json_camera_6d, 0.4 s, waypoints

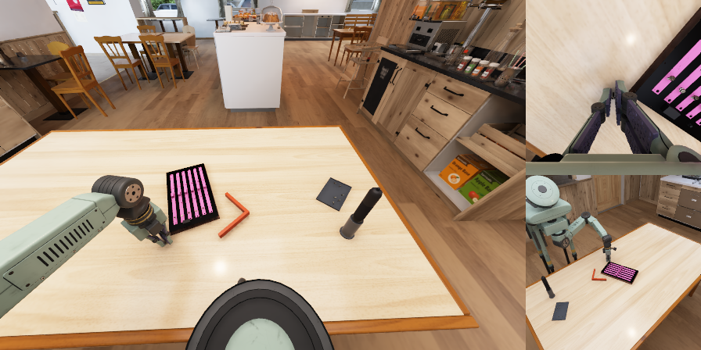R -323 210 567, 0 71 71, 53 -60 60, 6. Base. Head -2 45. Camera 567, 0 -71 -71
{"arm": {"position": [-0.323, 0.210, 0.567], "rotation": [-0.850, -0.373, 0.372, 0.527, -0.599, 0.603], "gripper": 0.006}, "base": [0.000, 0.000, 0.000], "head": [-0.035, 0.787]}

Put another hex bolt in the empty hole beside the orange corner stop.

{"arm": {"position": [-0.323, 0.201, 0.557], "rotation": [-0.850, -0.375, 0.371, 0.527, -0.598, 0.604], "gripper": 0.004}, "base": [0.000, 0.000, 0.000], "head": [-0.035, 0.787]}
